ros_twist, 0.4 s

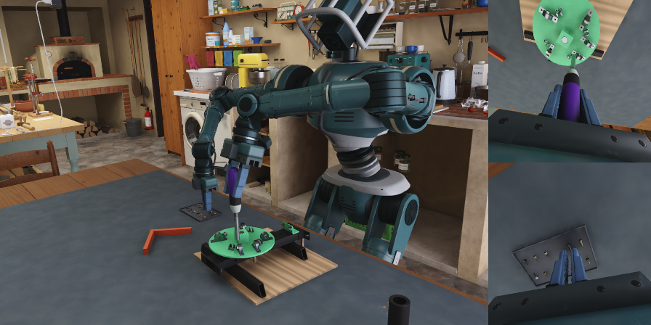R 349 -363 30, -1 0 -100, 16 99 0, 7. L 533 44 243, 34 -2 -94, 6 100 0, 29. Base. Camera 1094 800 584, -60 -75 -28, -77 63 -5

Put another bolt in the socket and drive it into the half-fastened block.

right_twist: {linear: {x: 0.001, y: -0.001, z: -0.003}, angular: {x: 0.00, y: 0.00, z: 0.00}}
right_gripper: {position: 0.009}
left_twist: {linear: {x: 0.000, y: 0.000, z: 0.000}, angular: {x: 0.00, y: 0.00, z: 0.00}}
left_gripper: {position: 0.000}
cmd_vel: {linear: {x: 0.000, y: 0.000}, angular: {z: 0.000}}
